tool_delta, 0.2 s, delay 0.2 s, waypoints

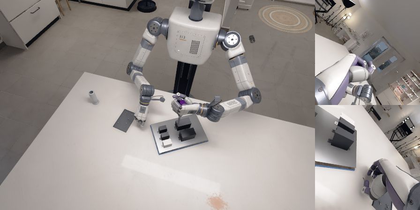R -73 1009 552, -11 99 0, -21 -3 -98, 8, tips 18 31 106, 18 63 108, 6 43 74, -10 40 66, -21 39 60. L 88 687 523, -68 -7 73, 72 10 69, 0, tips 42 -66 99, 20 -39 75, 5 -38 75, -10 -36 73, -25 -39 72. Base. Camera 1784, 2 83 56, 100 -2 0

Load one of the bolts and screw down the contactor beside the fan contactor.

R503501523500500497500t500500500i500500500m500500500r500500500l499500499 L484406562500499500500t492501502i501496478m502497477r500494473l503498473 B500499500
